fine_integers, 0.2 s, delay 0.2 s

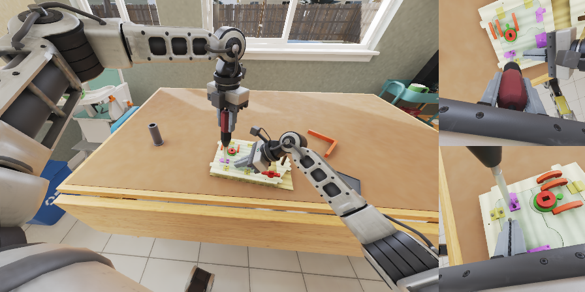R 488 84 38, 0 71 -70, 100 0 1, 2. L 488 137 201, 2 -1 -100, -42 -91 0, 34. Base. Head 20 42. Camera 118 28 458, 70 25 -67, 34 -94 0
48799,8414,3830,-17503,-17614,-7388,181,48830,13650,20116,30654,-6777,270,3418,0,0,0,3420,7321

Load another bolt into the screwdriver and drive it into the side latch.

48820,8320,3438,-17569,-17656,-7314,24,48710,13694,22900,30605,-6778,138,45,-1,11,2,3419,7322
